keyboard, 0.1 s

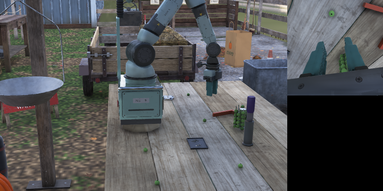R 343 529 1833, 1 100 0, 64 -1 76, 36. Camera 694, 0 28 96, 100 0 0

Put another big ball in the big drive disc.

> a7 f17 w5 q5
